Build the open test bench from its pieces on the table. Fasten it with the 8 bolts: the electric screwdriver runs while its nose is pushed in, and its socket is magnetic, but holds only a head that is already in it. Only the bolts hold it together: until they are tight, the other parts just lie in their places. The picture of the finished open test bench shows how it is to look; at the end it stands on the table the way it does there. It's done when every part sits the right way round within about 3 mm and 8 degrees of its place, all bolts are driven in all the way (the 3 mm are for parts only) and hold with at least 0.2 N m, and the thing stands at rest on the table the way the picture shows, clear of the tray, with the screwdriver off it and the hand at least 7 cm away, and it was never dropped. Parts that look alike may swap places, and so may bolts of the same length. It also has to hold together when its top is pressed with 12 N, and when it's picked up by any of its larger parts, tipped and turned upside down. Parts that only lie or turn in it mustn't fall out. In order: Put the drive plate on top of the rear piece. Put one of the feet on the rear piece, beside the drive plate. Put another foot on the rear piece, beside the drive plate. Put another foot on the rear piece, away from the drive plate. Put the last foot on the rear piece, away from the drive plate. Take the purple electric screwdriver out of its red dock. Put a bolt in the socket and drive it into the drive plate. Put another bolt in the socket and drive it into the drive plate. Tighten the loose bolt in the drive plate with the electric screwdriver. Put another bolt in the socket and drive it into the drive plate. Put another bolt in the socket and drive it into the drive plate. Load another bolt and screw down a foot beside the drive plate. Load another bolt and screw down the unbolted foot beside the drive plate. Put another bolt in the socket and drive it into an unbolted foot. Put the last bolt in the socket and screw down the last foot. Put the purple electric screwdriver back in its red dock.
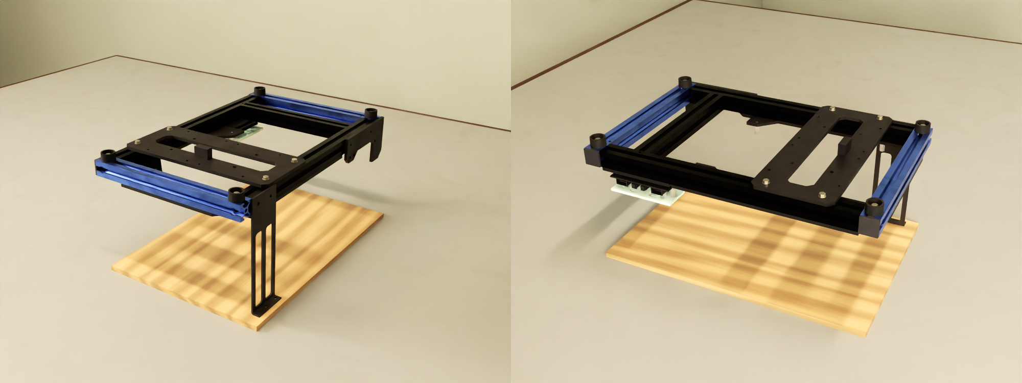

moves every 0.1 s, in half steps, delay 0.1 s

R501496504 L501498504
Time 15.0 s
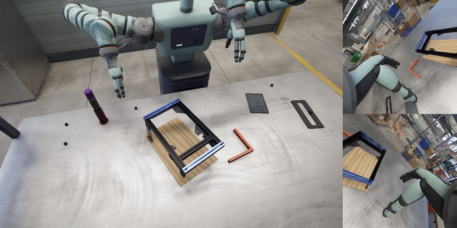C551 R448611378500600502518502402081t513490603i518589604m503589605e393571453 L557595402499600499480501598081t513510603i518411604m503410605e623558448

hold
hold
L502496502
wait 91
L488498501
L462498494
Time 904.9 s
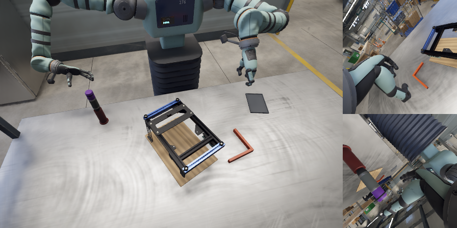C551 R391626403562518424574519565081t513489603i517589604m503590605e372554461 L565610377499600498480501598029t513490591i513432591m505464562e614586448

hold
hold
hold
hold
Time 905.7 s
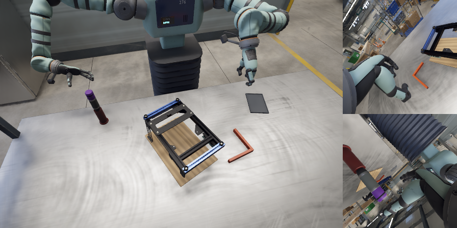C551 R391626403562517424574519565081t513489603i517589604m503590605e372555461 L565610377498600498480501598029t513490591i513432591m505464562e614586448

done
